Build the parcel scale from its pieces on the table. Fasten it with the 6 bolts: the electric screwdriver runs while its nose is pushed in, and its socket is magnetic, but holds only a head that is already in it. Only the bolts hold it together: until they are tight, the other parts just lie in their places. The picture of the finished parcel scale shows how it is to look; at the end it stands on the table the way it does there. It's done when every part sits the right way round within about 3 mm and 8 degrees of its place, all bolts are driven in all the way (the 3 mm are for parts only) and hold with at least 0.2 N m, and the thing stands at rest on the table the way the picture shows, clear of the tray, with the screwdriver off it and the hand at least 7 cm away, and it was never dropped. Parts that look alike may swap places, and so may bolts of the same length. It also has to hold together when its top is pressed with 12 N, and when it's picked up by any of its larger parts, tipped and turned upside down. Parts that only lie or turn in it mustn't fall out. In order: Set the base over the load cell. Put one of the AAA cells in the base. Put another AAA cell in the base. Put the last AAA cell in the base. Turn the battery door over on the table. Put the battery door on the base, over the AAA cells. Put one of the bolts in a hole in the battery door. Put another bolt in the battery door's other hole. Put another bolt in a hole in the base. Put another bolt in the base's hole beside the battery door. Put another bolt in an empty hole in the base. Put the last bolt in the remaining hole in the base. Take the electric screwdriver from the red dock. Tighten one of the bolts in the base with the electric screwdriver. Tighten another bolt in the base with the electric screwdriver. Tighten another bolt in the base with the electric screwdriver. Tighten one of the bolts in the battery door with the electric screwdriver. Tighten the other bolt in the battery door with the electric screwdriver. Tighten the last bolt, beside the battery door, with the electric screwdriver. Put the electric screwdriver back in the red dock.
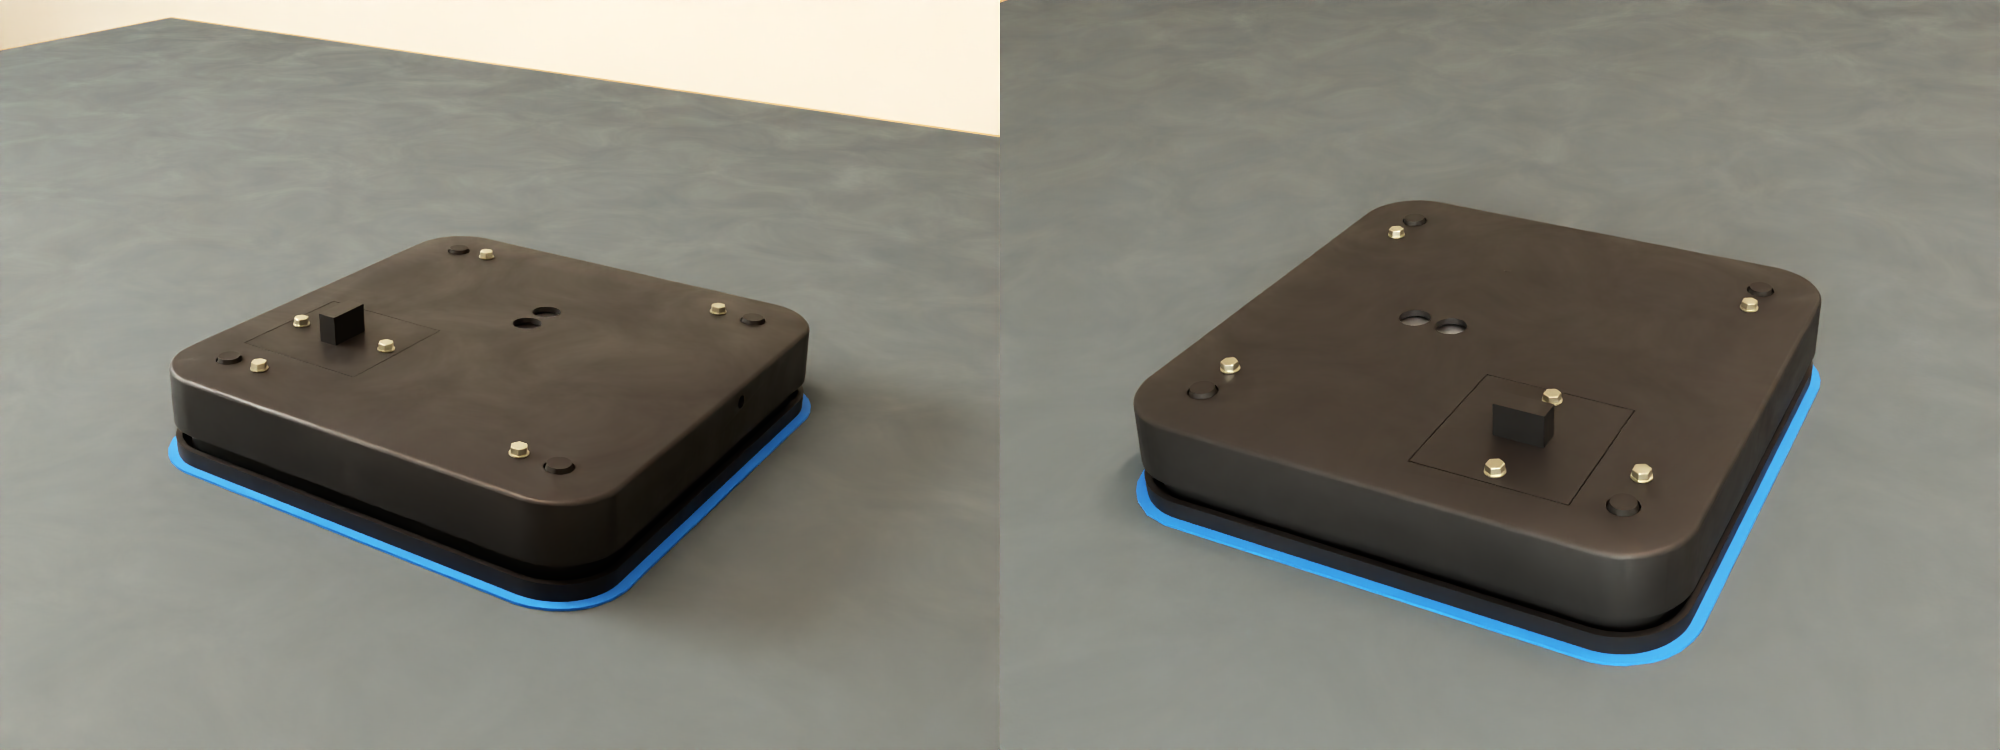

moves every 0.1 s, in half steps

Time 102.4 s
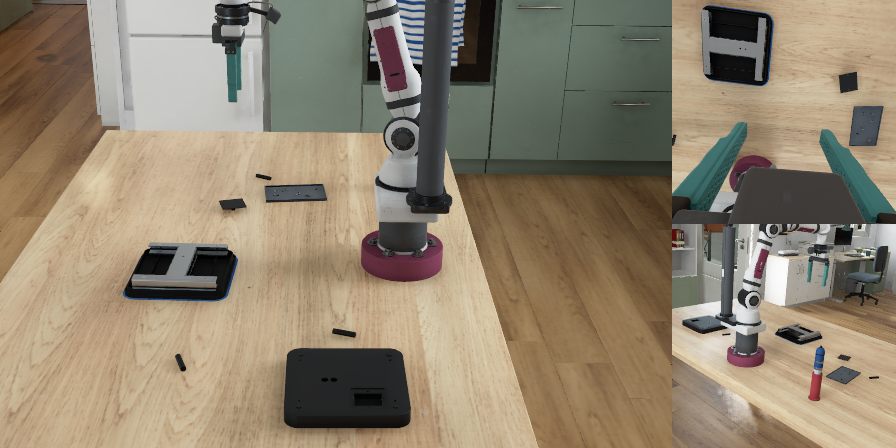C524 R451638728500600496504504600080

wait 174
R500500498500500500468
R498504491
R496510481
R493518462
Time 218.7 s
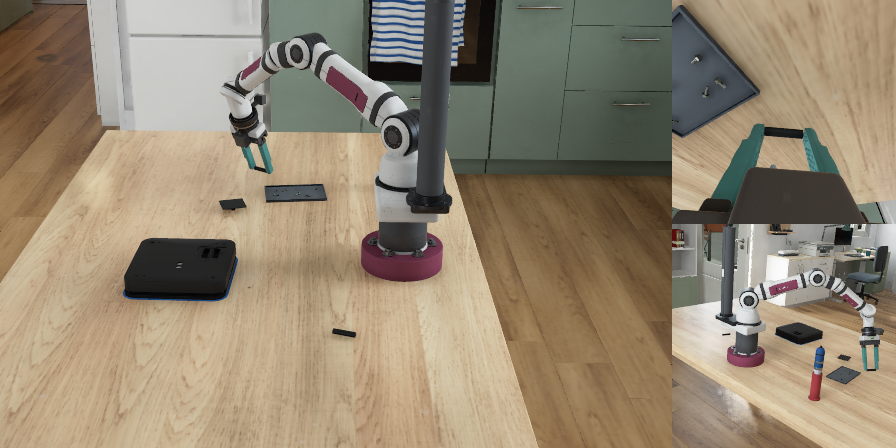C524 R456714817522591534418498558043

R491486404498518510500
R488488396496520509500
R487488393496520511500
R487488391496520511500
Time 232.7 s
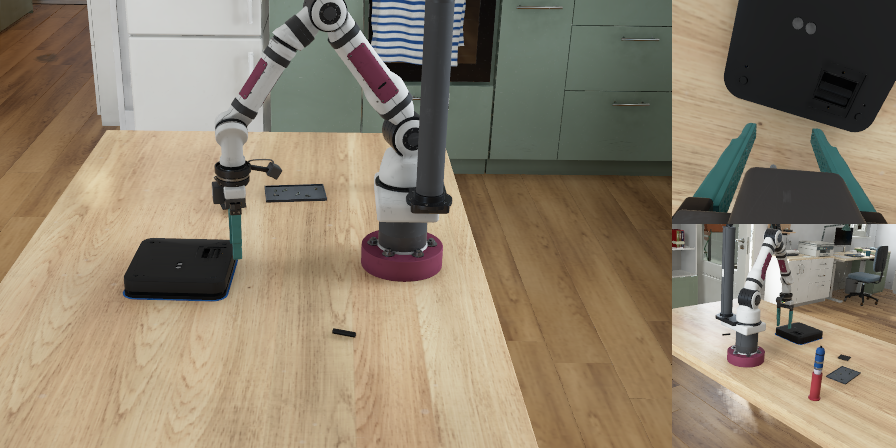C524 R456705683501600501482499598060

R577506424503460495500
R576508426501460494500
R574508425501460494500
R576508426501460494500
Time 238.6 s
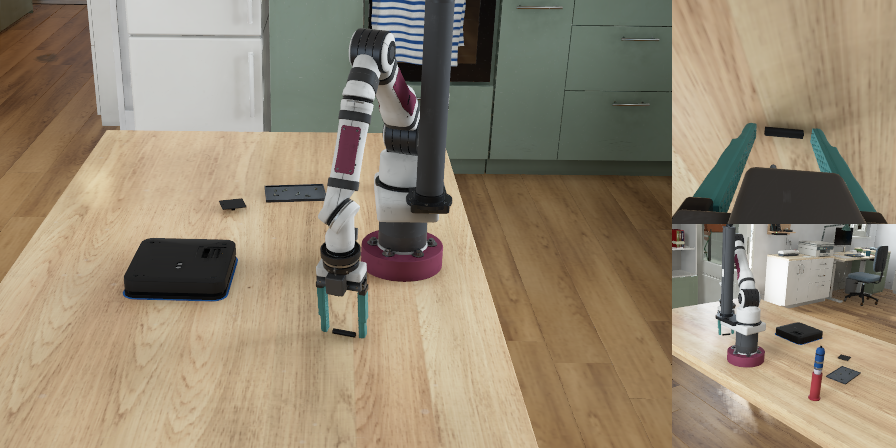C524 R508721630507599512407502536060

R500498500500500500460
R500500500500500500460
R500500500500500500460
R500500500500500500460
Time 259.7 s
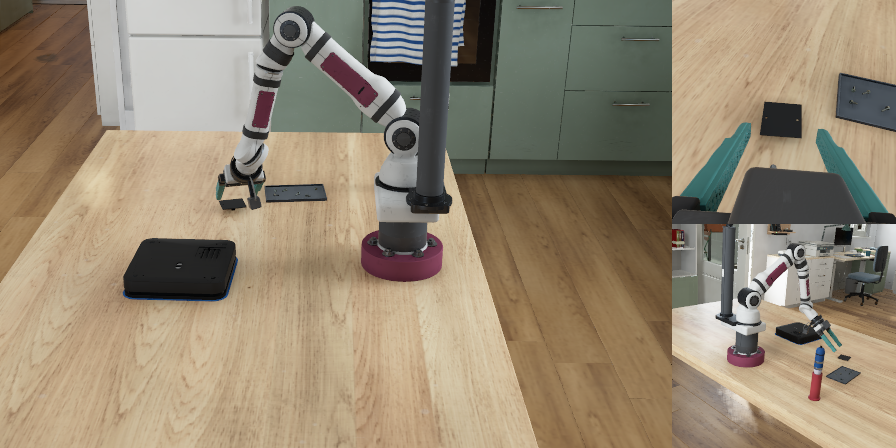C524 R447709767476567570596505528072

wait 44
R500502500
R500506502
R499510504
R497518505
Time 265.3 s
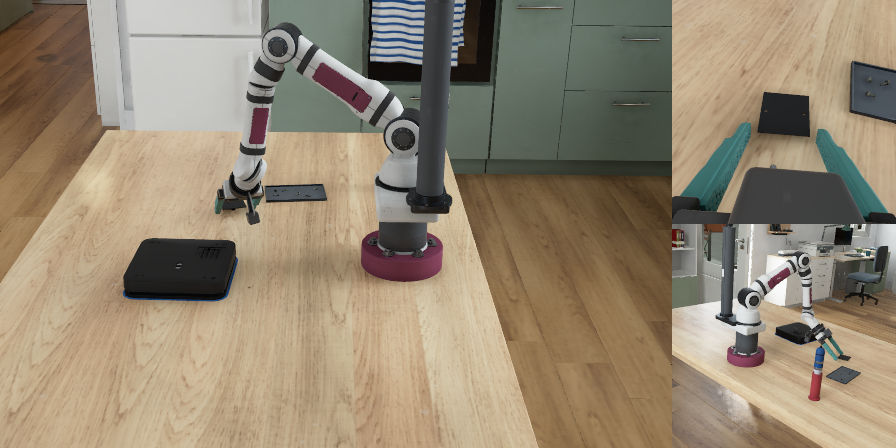C524 R446720770476567570596505528072

hold
hold
R500500500500500500495
hold
R500500500500500500495
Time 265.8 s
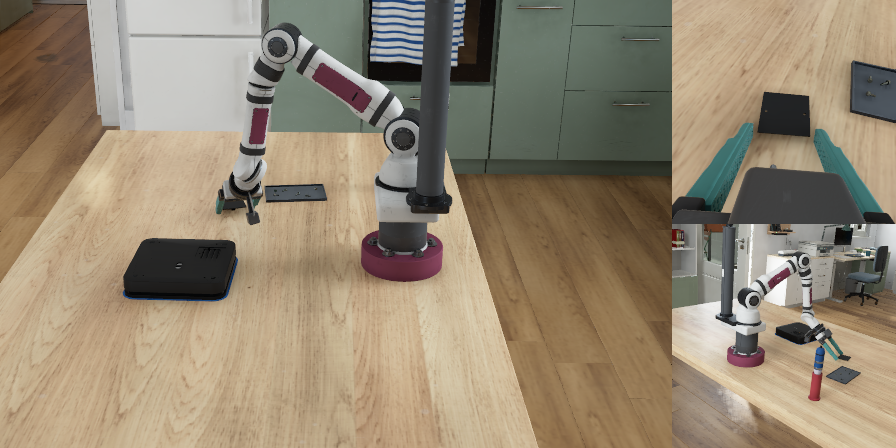C524 R446720770476567570596505528063

hold
R500500500500500500495
hold
R500500500500500500495
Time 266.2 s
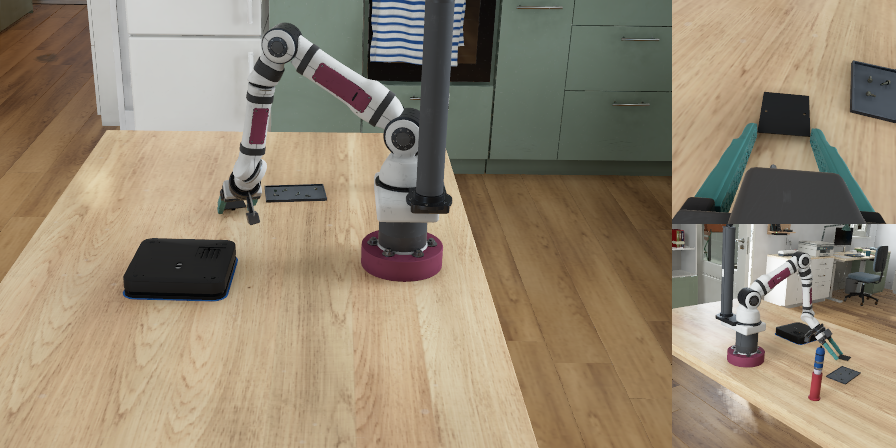C524 R446720770476567570596505528057

hold
R500500500500500500495
hold
R500500500500500500495
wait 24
R500494500
R500490500
R500480500
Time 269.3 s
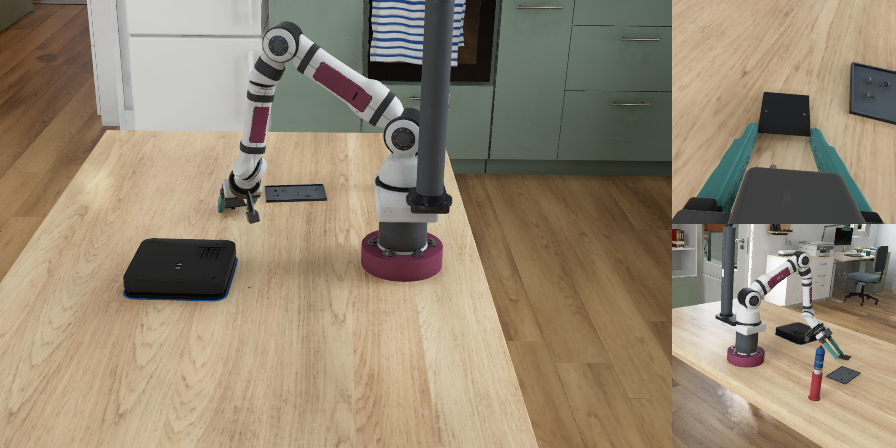C524 R446719770476567570596505528056

R500474498498500500500
R497470495493500496500
R492472490485498493500
R487476483474500489500
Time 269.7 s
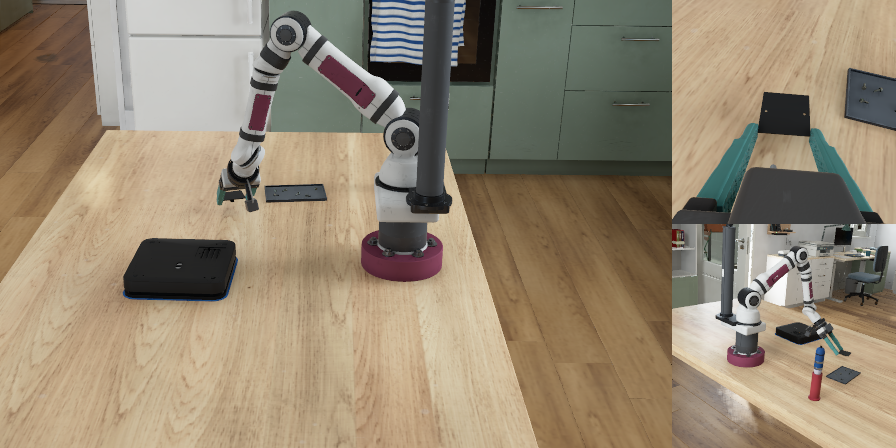C524 R445713769477571566596504529056

R484482478466500487500
R481486474462502488500
R479488473459506490500
R477490471457508489504
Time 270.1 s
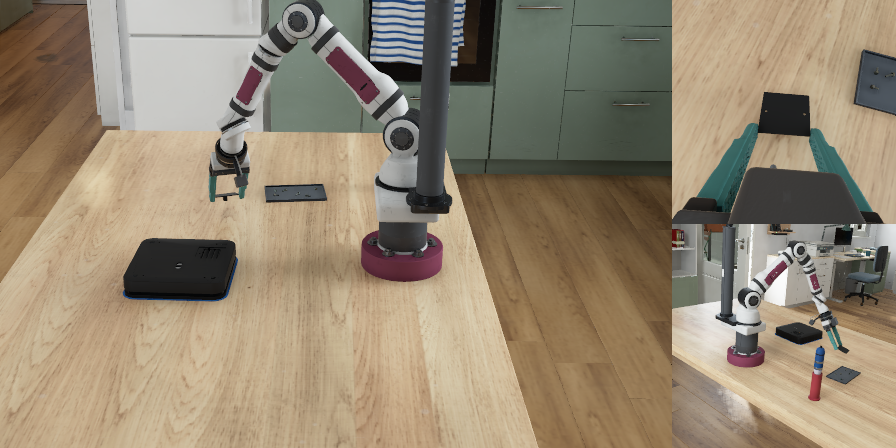C524 R441710765485587546597503525056

R477490471457512491500
R478492469459514492500
R480494467459516492500
R480494467458518494500
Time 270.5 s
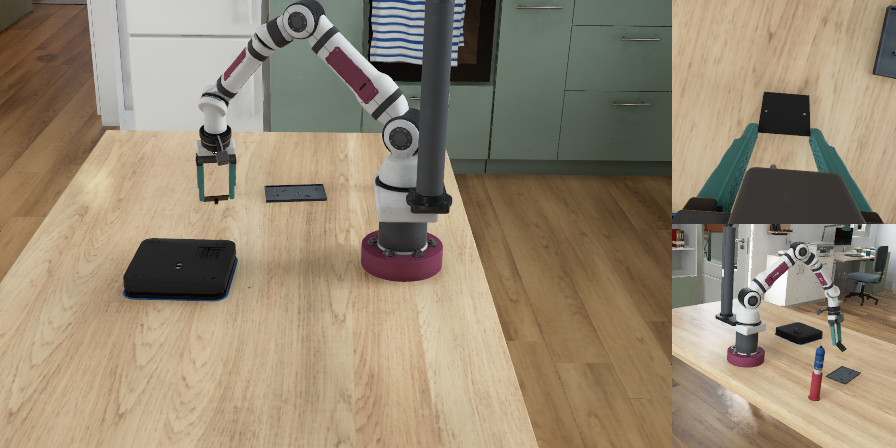C524 R436708759494598520599503515056

R478494469458520496500
R478494467460520496500
R480496469462522496500
R478496469462524498500
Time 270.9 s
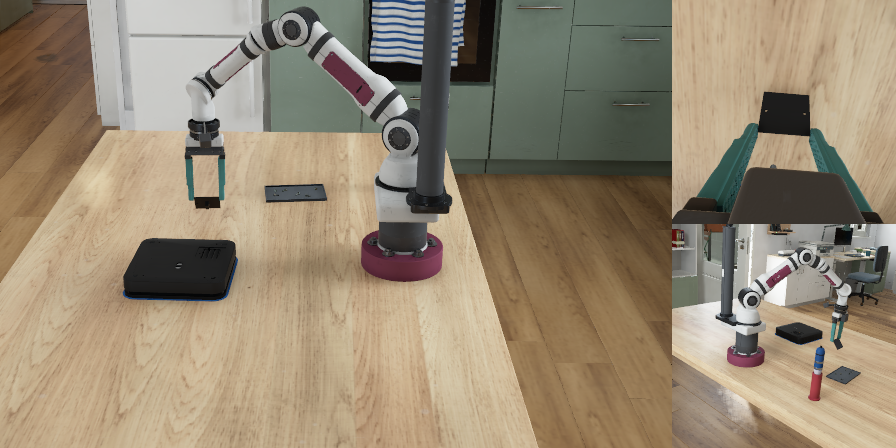C524 R432706753497600493600503500056

R477496471462524498500
R477496471461524500500
R475498471461524500500
R475498471461524502500
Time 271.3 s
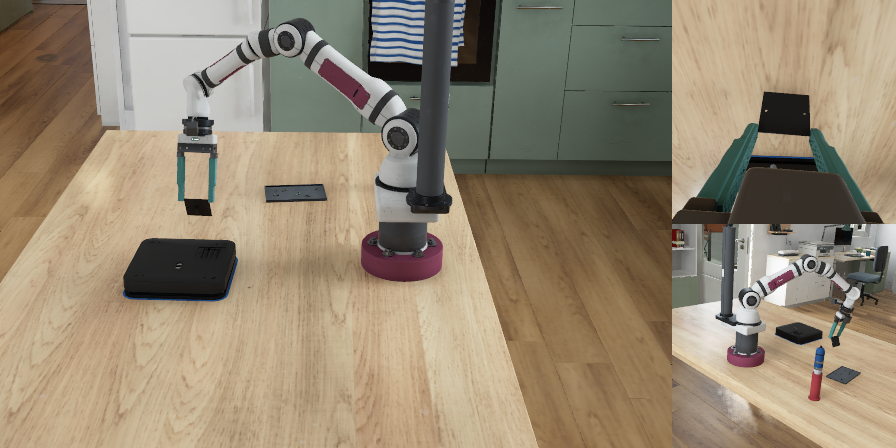C524 R427706748494594467599500483056

R475498471462524505500
R473496472462522507500
R473496472460522508500
R473498472459520510500
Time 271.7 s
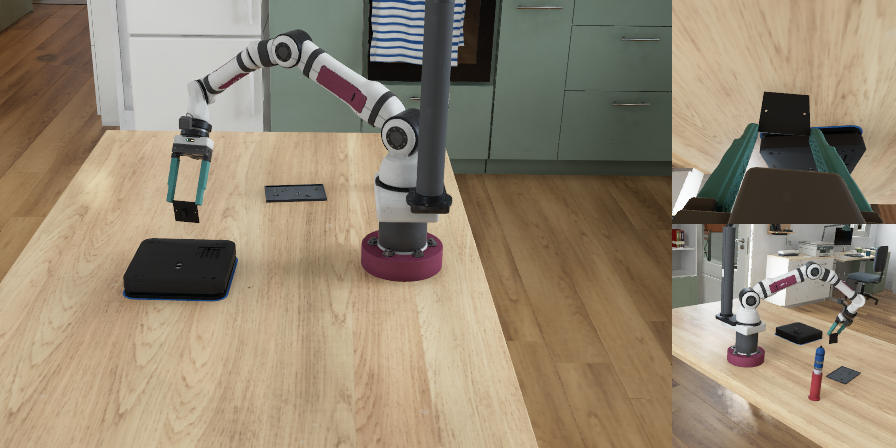C524 R421705742484582445595498468056

R473498472461518510500
R473498472461514512500
R475496474460512514500
R477498475460510516500
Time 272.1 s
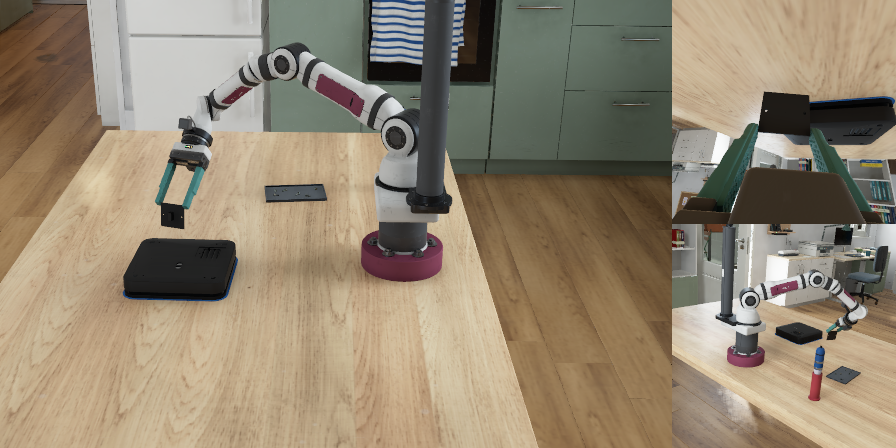C524 R415705737470562427591496460056

R478502477464506517500
R483510484473504515500
R488516489480502510500
R493522493489502506500
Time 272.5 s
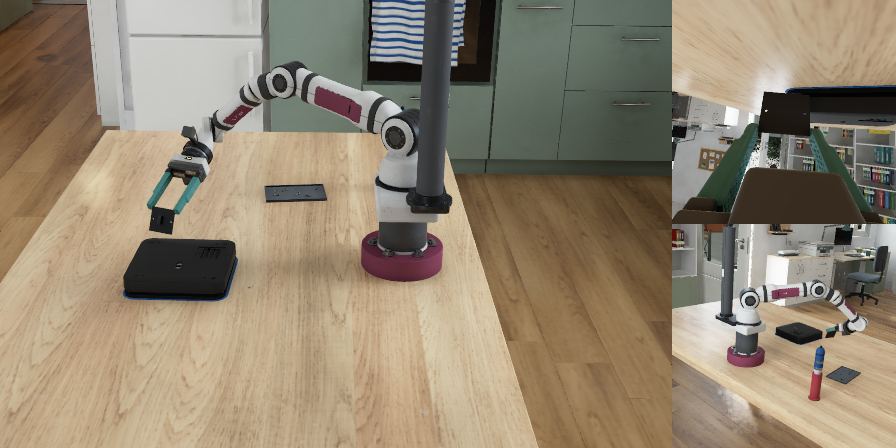C524 R412707733463542417591497458056

R497526495495502503500
R502526500
R503522505
R504518509
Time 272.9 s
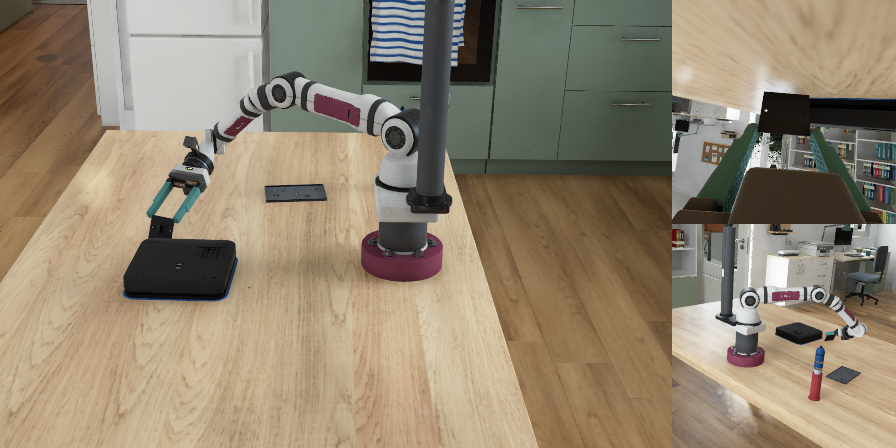C524 R412712733462540417590497457056

R504516511
R505514513
R507518516
R507520516
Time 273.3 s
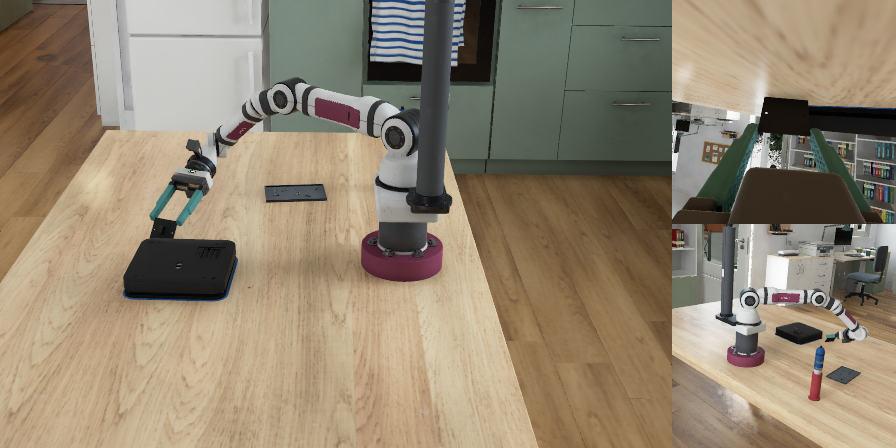C524 R413714736462539417590497457057

R505520513
R504520511
R504520509
R503518507
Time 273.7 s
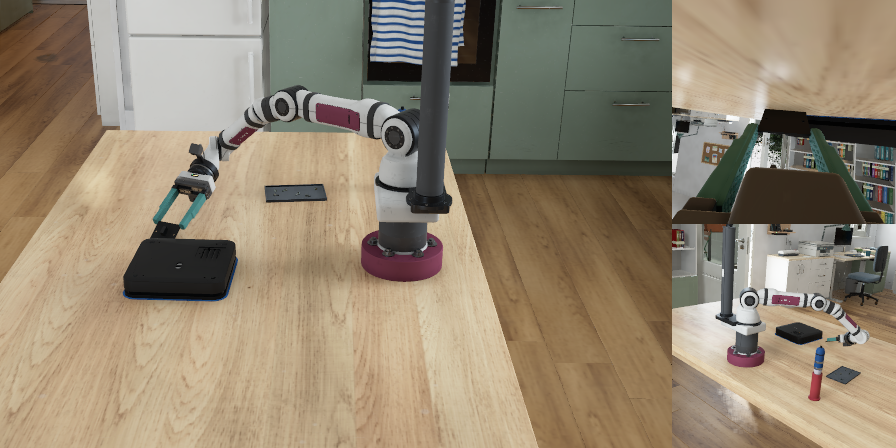C524 R414718739462540417590497457057

R503514505
R502514502
R502514502
R502512502
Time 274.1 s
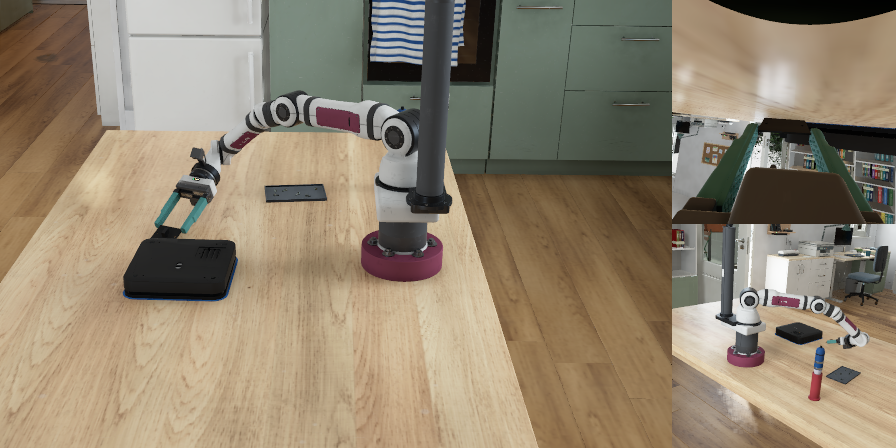C524 R414720740462540417590497457057

R502510502
R502508500
hold
R500502500
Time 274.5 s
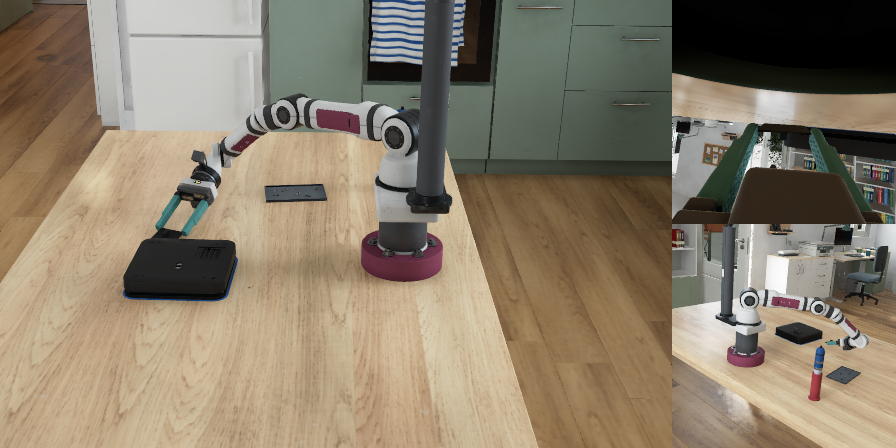C524 R414722740461540417590497457056

hold
hold
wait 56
R500502500500500500516
hold
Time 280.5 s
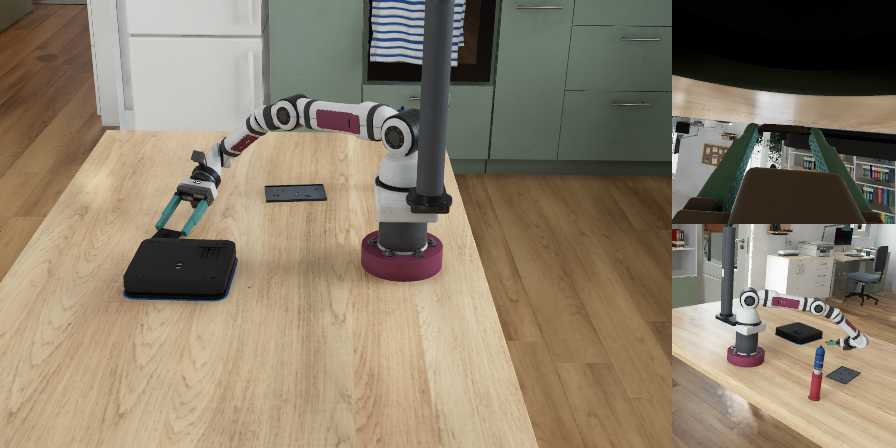C524 R414722740462540417590497457057

hold
R500500500
R500498500
R500494500
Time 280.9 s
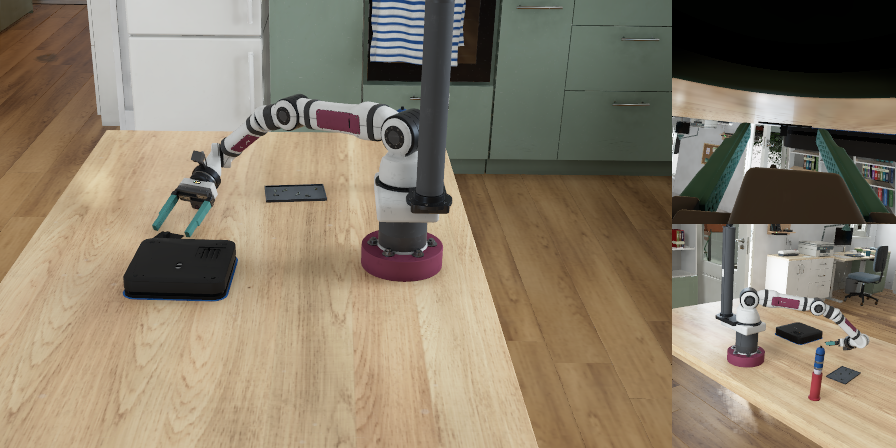C524 R414722740462540417590497457072

R500488500
R500478500
R500472500505500497460
R499472496516498493460
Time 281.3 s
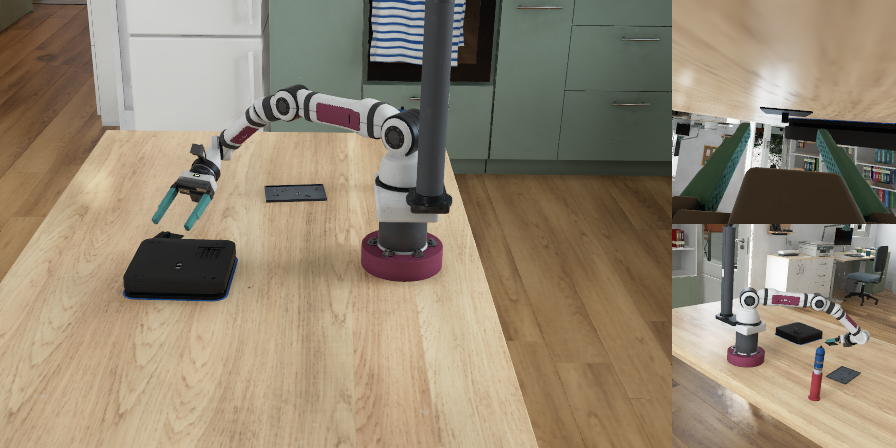C524 R414718740462543418590497457072

R497476493529498489460
R498486491542500482500
R498494489554500476470
R498500489563498472500
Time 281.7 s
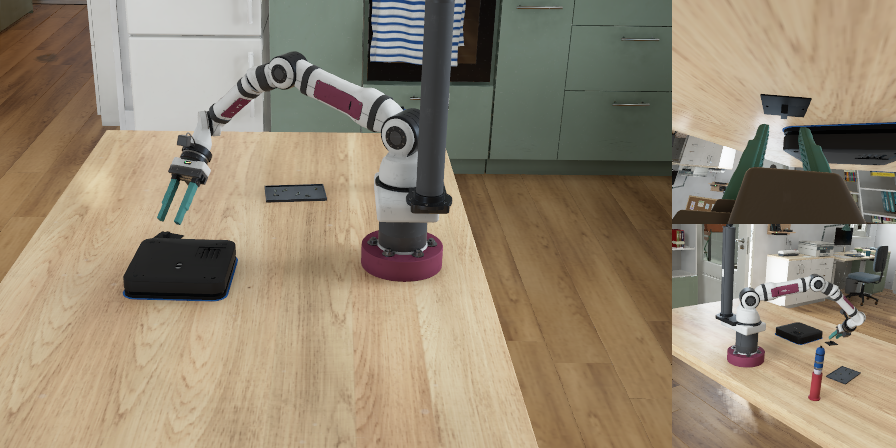C524 R414714738470571436590499456030

R496502491567498471500
R495500493569500471500
R497496495569500473500
R497494495562500476500
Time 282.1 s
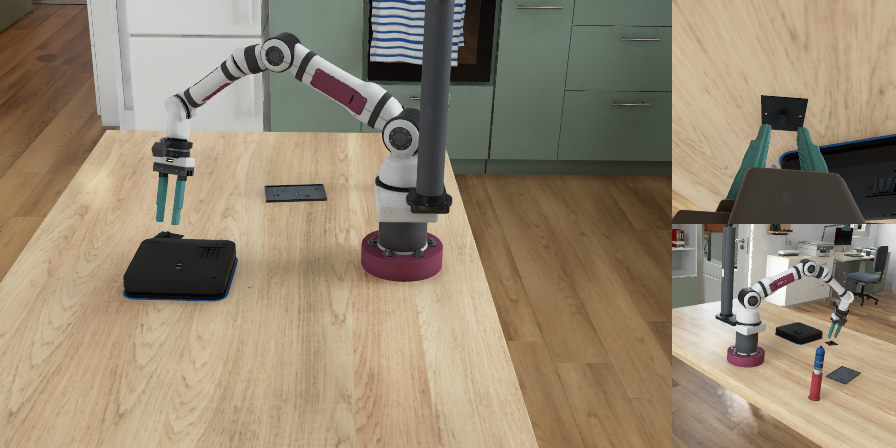C524 R413713736487596477590502457029

R497494495551500478500
R498496498536500485500
R498498500522500490500
R500500500511500494500
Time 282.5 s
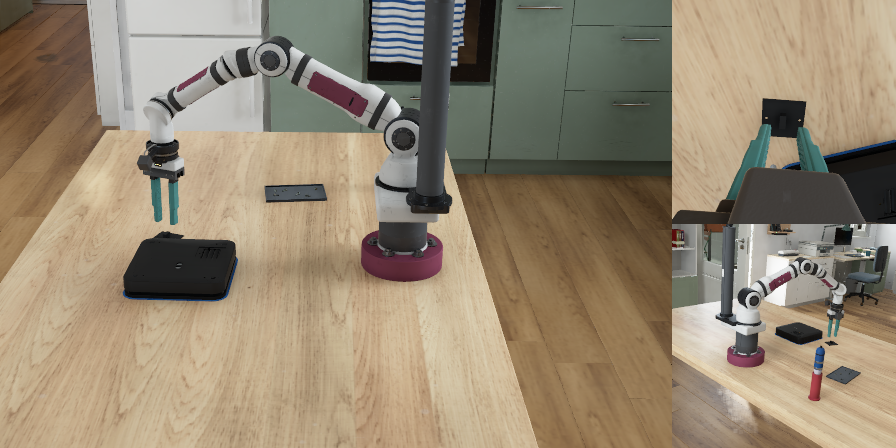C524 R412712735497600499590503457029

hold
hold
hold
hold
R500500500
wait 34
R500502500
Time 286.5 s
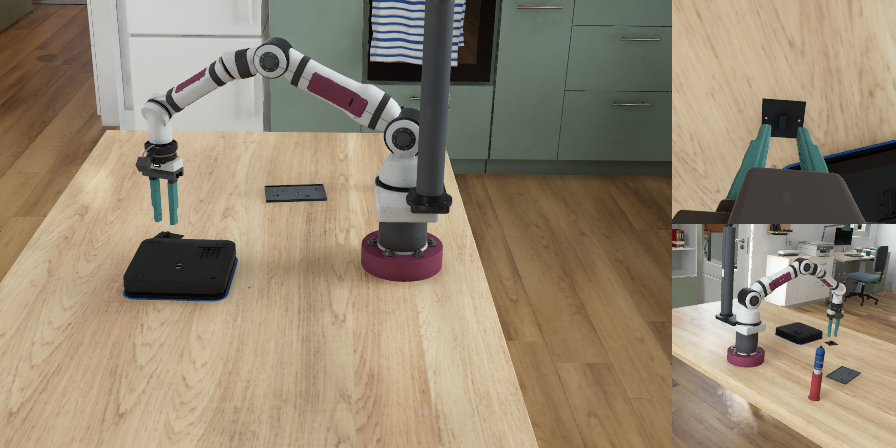C524 R413712735498600500590502457029

R500508500
R500514500
R500524502500498500500
R498530502
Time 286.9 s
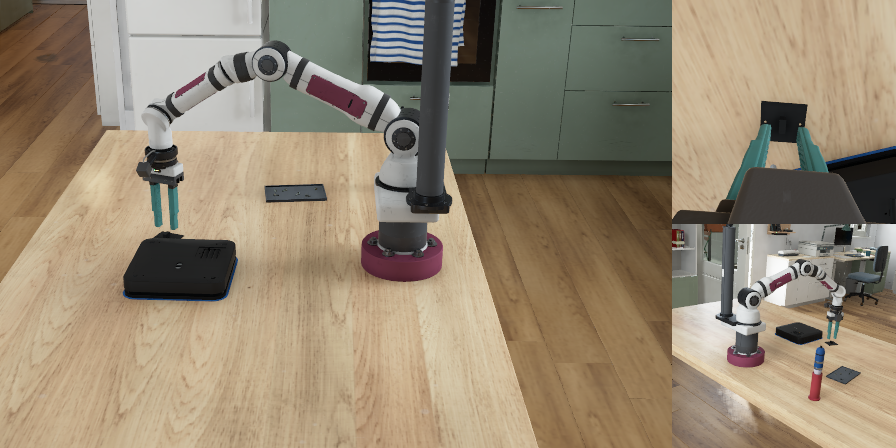C524 R413716735498600500591502458029

R498530502
R500524500
R500516500
R500510500
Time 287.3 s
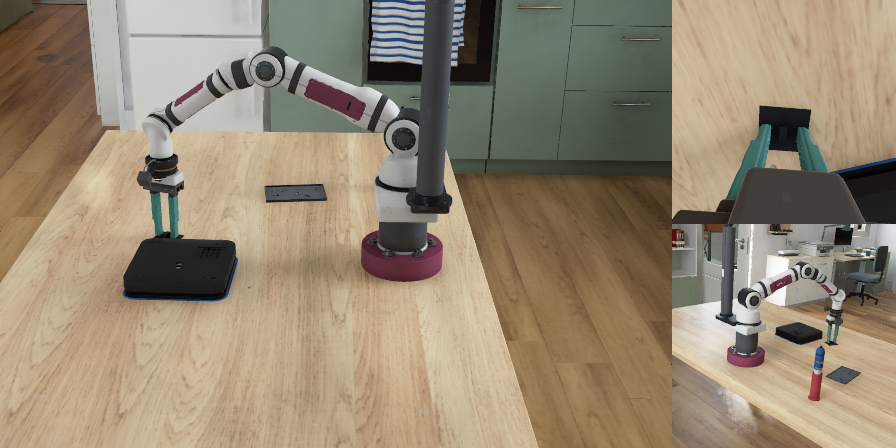C524 R412721735498600500591502458029

R500504500500498502500
hold
R500500500500500500500
hold
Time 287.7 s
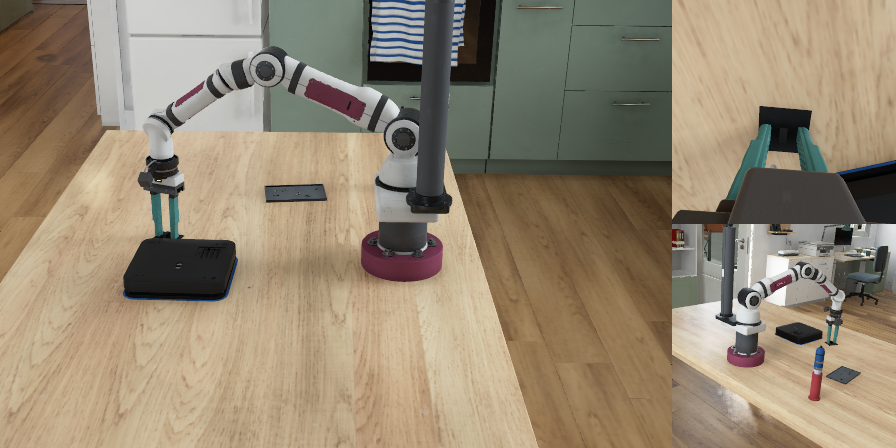C524 R412721735497600500591503458029

hold
R500500500500500500472
hold
hold
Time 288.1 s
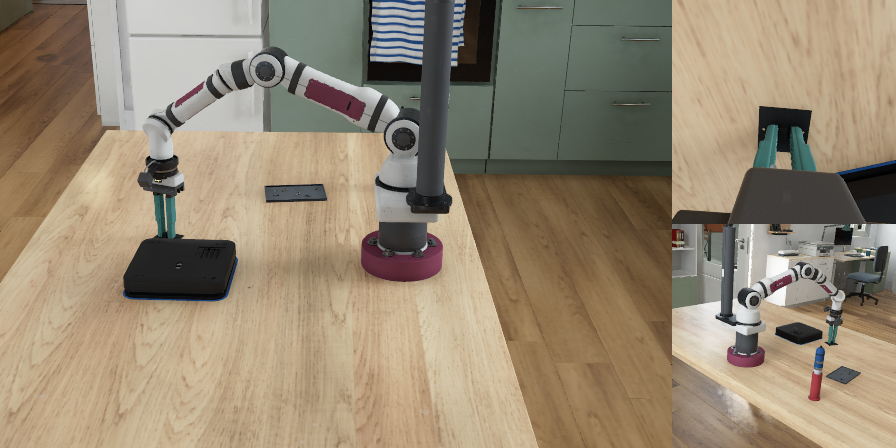C524 R412721735497600500591503458008

hold
hold
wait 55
R500496500
R500490502
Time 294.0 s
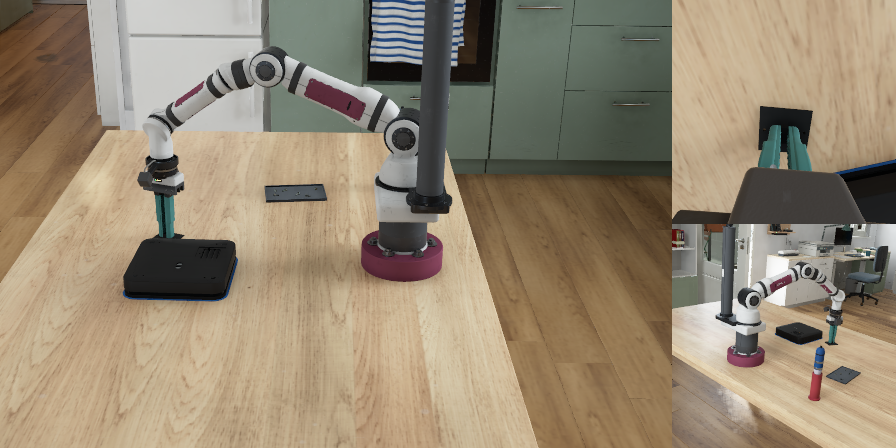C524 R412720735497600500591503458007

R500480500
R503470496
R509460487500496500500
R519454475500492498500
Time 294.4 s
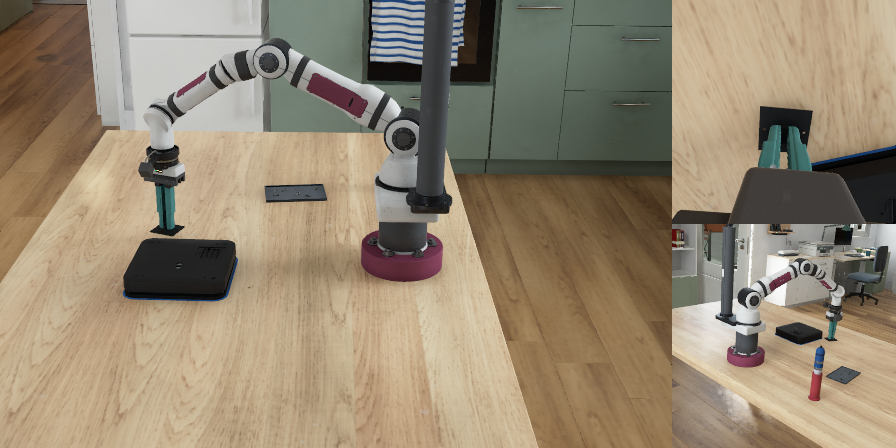C524 R414714733497600500592503460007

R533452456501488496500
R549454439501484496500
R559462428501480496500
R563474423501478494500
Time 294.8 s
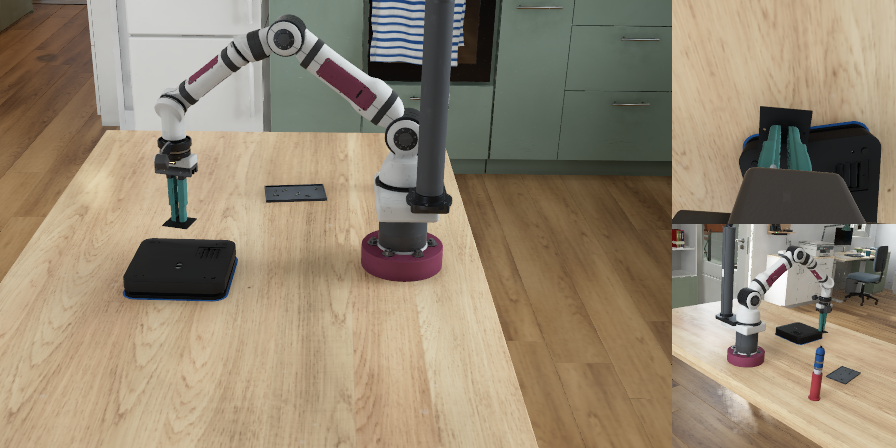C524 R424705721498600501596503471007

R565488419501478494500
R566500417501476494500
R563510423501478494500
R555518431501480494500
